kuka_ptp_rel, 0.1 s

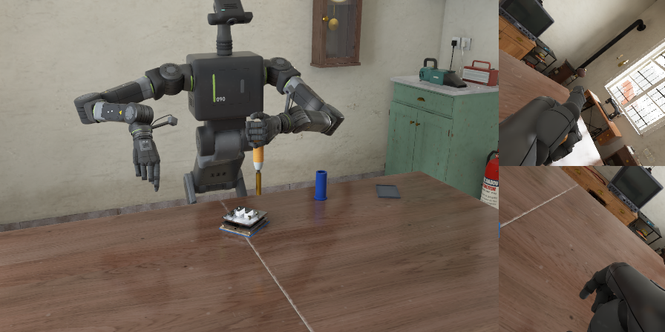R joints 54 71 -51 108 59 -63 35, 500 -368 152, 0 1 -100, 100 2 0, 30, tips 16 16 124, 15 78 125, 6 44 74, -10 40 66, -22 39 59. L joints 62 20 -57 83 105 -22 45, 560 -114 323, -24 -97 -1, -97 24 2, 0, tips 54 -100 78, 21 -40 75, 5 -36 71, -11 -38 74, -30 -55 80. Torso joints 277. Base. Camera 1864 -495 671, -90 29 -33, 31 95 -2

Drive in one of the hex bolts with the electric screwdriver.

R: GRIP(30.3)
L: PTP_REL {A1 -0.40, A2 -0.87, A3 0.27, A4 -0.94, A5 0.16, A6 -0.12, A7 -1.04}
